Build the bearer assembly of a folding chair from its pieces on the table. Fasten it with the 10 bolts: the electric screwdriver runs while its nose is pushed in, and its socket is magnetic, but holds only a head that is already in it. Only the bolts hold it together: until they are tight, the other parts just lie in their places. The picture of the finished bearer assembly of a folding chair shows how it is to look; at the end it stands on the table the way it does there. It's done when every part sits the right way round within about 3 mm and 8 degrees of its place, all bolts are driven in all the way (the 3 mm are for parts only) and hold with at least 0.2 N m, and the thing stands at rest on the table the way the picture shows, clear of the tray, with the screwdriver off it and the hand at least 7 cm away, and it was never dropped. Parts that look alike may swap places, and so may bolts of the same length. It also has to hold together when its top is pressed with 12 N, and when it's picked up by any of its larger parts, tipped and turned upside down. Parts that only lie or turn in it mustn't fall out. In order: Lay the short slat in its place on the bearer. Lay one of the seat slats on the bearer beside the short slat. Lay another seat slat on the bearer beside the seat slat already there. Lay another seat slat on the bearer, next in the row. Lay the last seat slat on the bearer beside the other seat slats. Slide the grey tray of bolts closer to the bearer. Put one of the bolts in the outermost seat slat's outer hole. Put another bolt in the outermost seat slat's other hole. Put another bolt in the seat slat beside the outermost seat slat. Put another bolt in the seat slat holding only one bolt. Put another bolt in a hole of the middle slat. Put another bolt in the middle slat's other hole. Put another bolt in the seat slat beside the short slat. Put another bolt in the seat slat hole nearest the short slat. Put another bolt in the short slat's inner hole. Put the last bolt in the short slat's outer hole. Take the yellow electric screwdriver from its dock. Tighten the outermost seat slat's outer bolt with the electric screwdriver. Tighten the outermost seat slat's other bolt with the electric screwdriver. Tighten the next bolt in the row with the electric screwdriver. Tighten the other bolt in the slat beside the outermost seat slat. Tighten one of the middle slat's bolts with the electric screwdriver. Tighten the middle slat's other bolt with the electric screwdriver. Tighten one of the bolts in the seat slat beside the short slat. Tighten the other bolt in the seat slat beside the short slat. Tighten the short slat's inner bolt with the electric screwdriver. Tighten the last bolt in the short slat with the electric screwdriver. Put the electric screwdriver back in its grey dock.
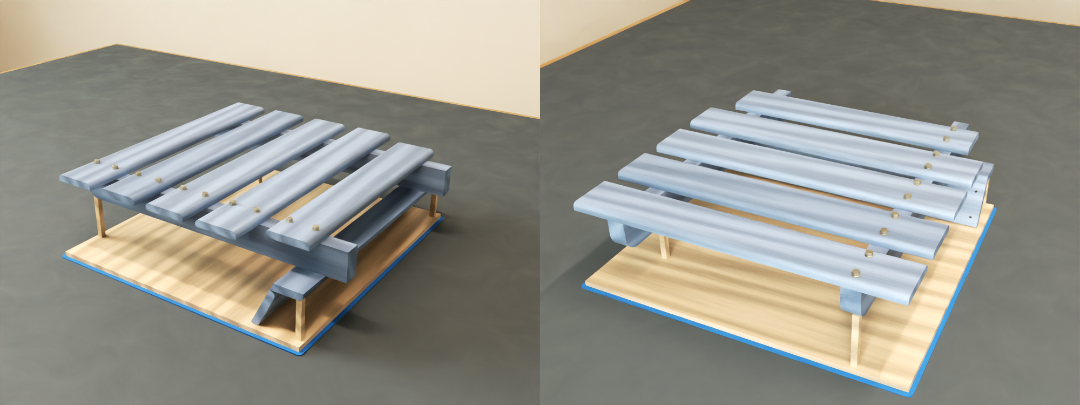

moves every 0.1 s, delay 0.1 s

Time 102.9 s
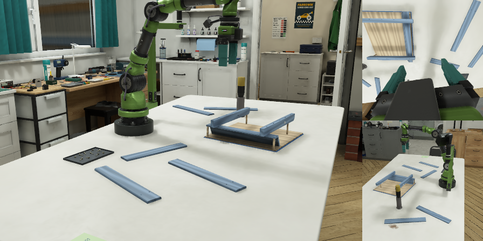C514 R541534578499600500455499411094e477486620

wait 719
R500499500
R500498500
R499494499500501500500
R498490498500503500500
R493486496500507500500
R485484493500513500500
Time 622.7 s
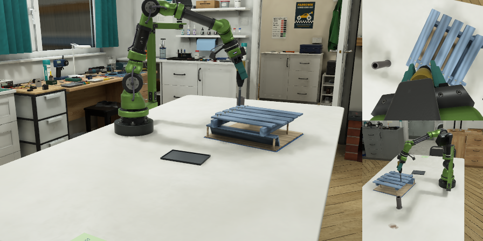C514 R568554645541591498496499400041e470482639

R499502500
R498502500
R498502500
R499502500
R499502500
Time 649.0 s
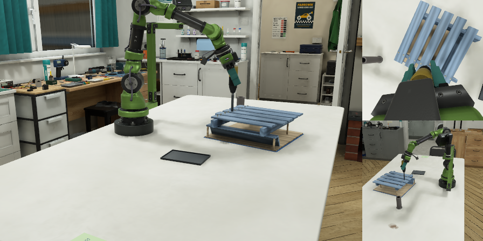C514 R559558632542591501497503400040e461480637

R500507500
hold
hold
R500507501
hold
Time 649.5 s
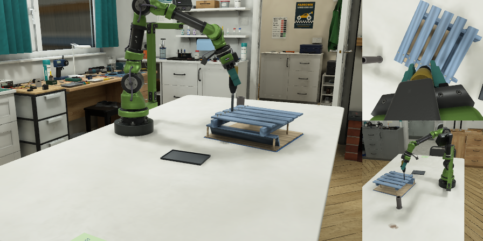C514 R559559632542591501497503400041e461480637

hold
hold
hold
hold
hold
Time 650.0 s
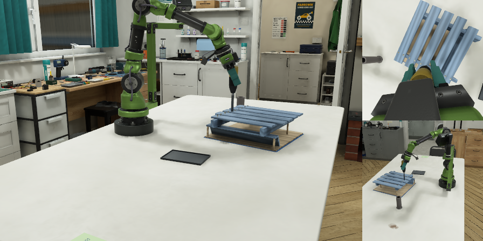C514 R559559632542591501497502400041e462480637

R500506501
R500505501
R500502500
R500497500
R499493499
R498490499
R497486497
R495490493
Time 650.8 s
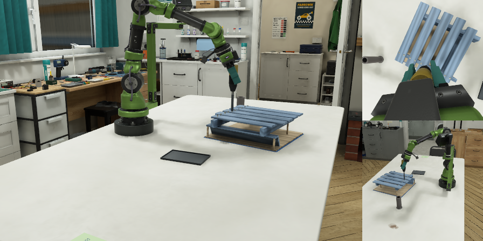C514 R558555632542591501497503400041e460480637

R493495490
R492498488
R493500489
R495501492
R498500495
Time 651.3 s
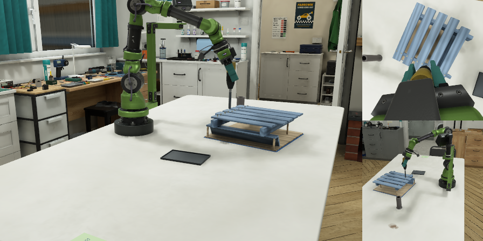C514 R555554627542591501497503400041e457480636

R499500498
hold
hold
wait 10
R499500499
R498502499
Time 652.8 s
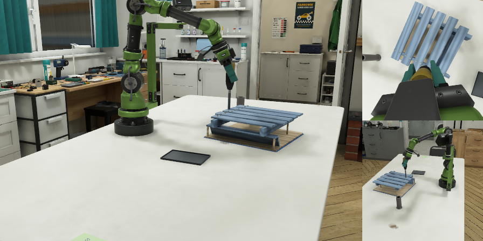C514 R554554626542591501497503400040e457480636

R498503498
R499502499
R500501499
R500501500
R500501500
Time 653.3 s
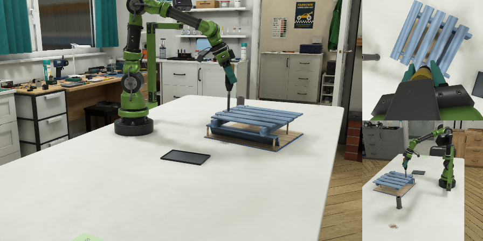C514 R554556625542591501497503400040e457480636

R500501500
R499503500
R499505500
R499507500
R499508500
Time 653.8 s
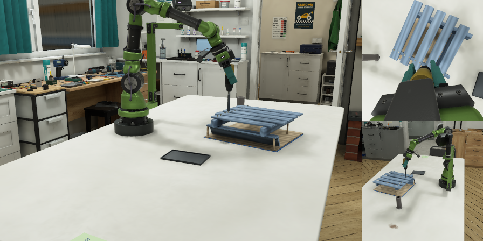C514 R554556625542591501497503400040e457480636

R499509500
R500509500
hold
hold
R499508500
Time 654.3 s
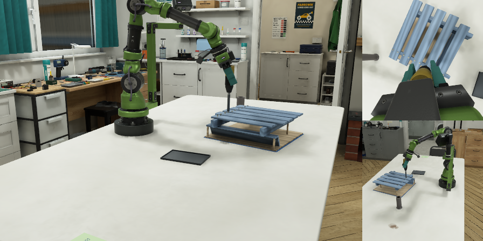C514 R554557625542591502497503400040e457480636

hold
hold
hold
R500508500
hold
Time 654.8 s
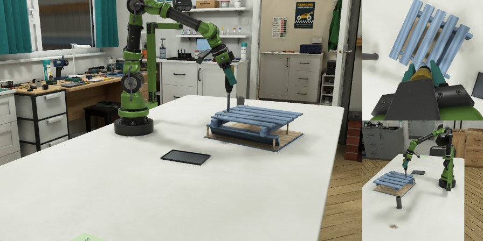C514 R554557625542591502497503400040e457480636

hold
hold
hold
hold
hold
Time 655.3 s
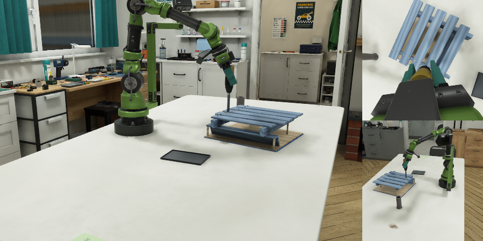C514 R554557626542591502497503400040e457480636

R498508500
hold
hold
hold
R499508498
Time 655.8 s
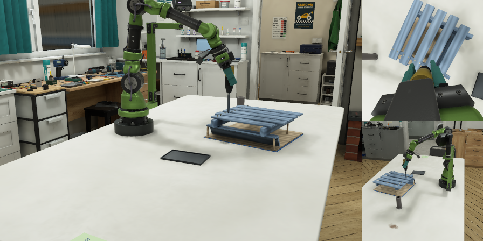C514 R554557625542591502498503400040e457480636

hold
hold
R501508500
R501509499
hold
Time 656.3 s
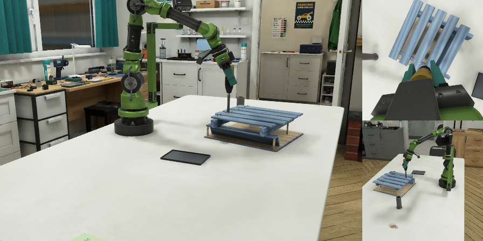C514 R554558626541591501497503400040e458480636

hold
R499509501
hold
hold
hold
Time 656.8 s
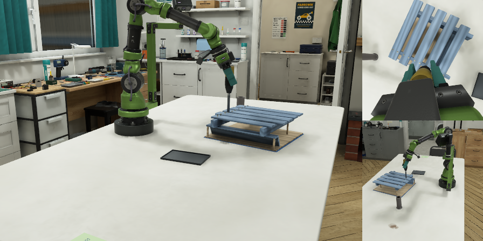C514 R554558626541591501497503400040e458480636

R498508500
hold
hold
hold
R499508499
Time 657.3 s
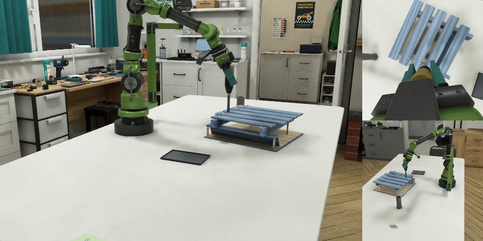C514 R554558626542591501498502400040e458480636

hold
R499509502
hold
R500510499
hold
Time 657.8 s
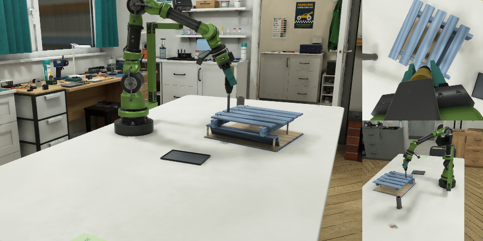C514 R554558626542591501498502400040e458480636

hold
hold
R500510501
hold
hold
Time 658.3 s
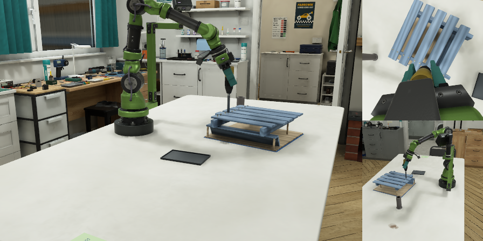C514 R554558626542591501498502400040e458480636

R498510500
hold
R500499500500500501500
R500499498502501501500
R500502498
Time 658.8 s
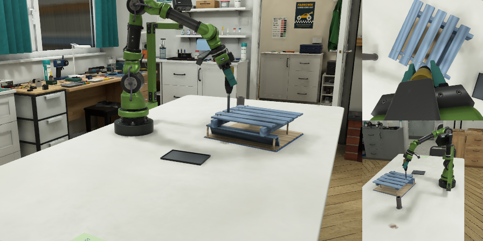C514 R554557626543591501498502400040e457480636

hold
hold
hold
hold
R499502500501500500500
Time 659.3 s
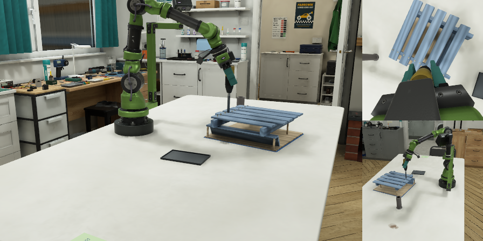C514 R554557625542591501497502400040e457480636

R499500499
R499500499
R501501498501501500500
R502501498
R501500499
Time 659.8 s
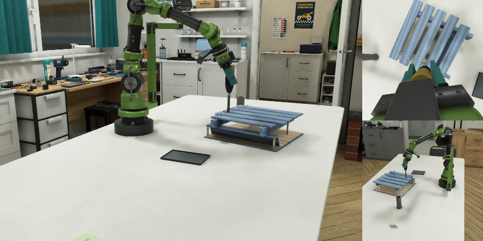C514 R554557625541591501497503400040e458480636

R500500501500500499500
R499500502
R498499502
R496499501
R496499499
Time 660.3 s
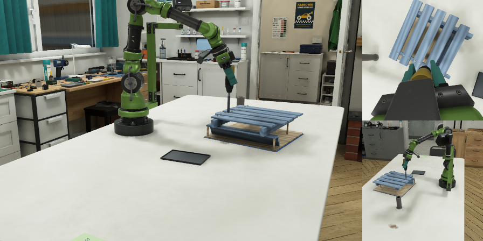C514 R554557626542591500497502400040e457480636

R497500498
R498500496
R499500496
R500500496
R501500497
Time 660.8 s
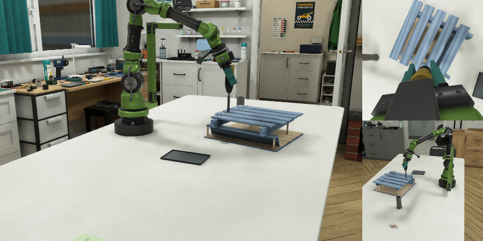C514 R554557625542591501497503400040e457480636

R501500499
R499500500
R498500500
hold
R499501500
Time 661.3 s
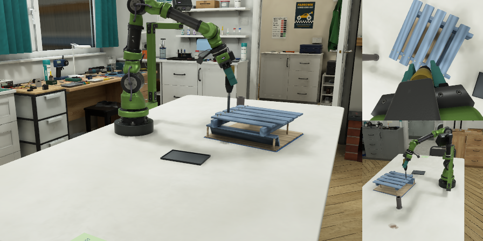C514 R554557625542591501497503400040e457480636

R500504500
R500507500
R500508499
R500508499
R500508500
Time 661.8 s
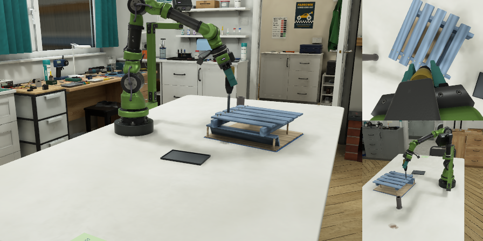C514 R554558625542591501497503400040e458480636

hold
hold
R501499499501500501500
hold
hold
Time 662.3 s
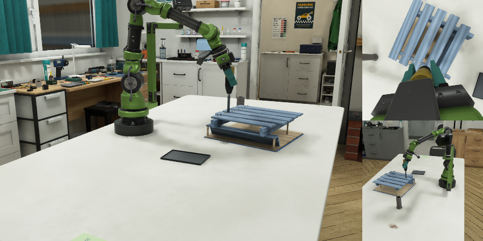C514 R554557625542591502497504400040e457480636

hold
hold
hold
hold
hold
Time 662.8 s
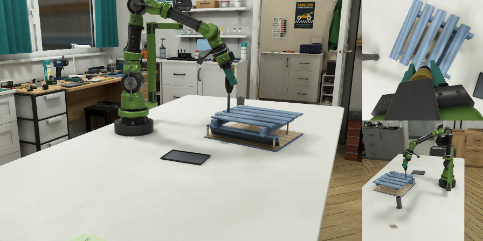C514 R554557625542591502497504400040e457480636

hold
R501502500
R502502499
R502501500
R501501501
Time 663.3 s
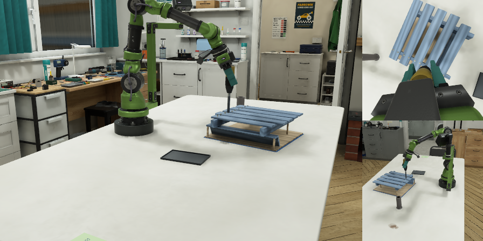C514 R554558625542591502497504400040e458480636

R499502502
R498502502
R498501501
R497501500
R497502499
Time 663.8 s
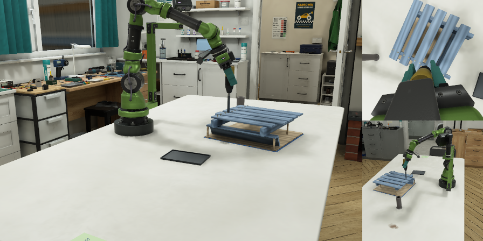C514 R554557625542591502497503400040e457480636

R498502497
R499502496
R501501497
R502501498
R503502500
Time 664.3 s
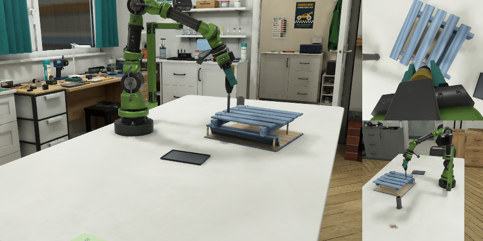C514 R554557625542591503497505400040e458480636

R502502501
R500502501
R499502501
hold
R500505501
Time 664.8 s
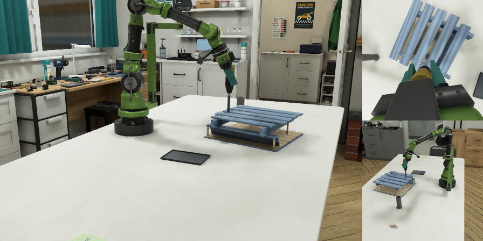C514 R554558625542591502497504400040e457480636

R500507500
R500508500
R500509500
hold
hold
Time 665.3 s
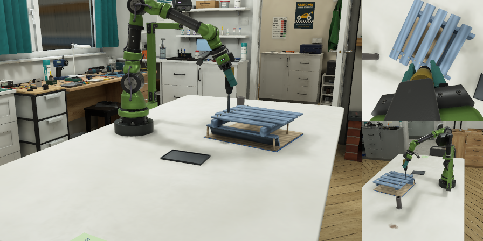C514 R554558625543590503498504400040e457480636

hold
hold
hold
R500509501
hold
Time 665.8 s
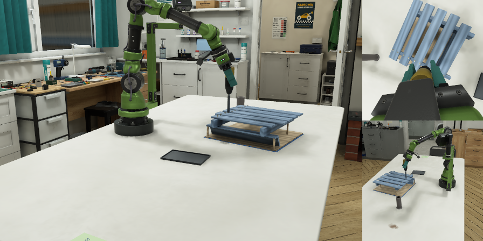C514 R554558625543590502497504400040e457480636

hold
hold
R500508500
hold
hold
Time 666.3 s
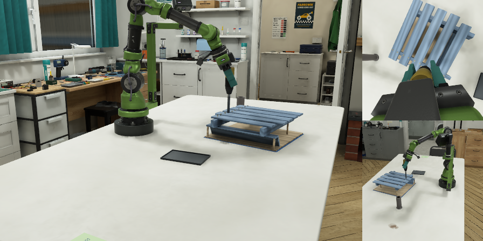C514 R554559625543590502497504400040e458480636

hold
hold
R500506500
R500503499
R499498499
